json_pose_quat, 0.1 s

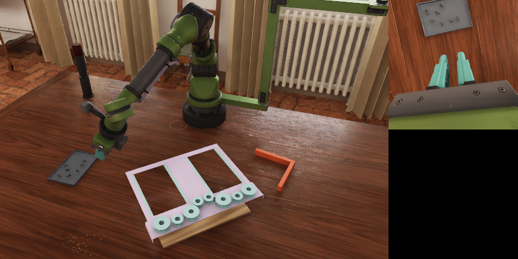R 435 -154 875, -17 -49 -86, -98 3 18, 20. Camera 1028 359 1478, -76 -30 -58, -35 93 -1
{"arm": {"position": [0.435, -0.154, 0.875], "rotation": [0.241, 0.688, -0.675, 0.114], "gripper": 0.020}}

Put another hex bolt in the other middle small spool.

{"arm": {"position": [0.433, -0.202, 0.866], "rotation": [0.190, 0.692, -0.690, 0.092]}}
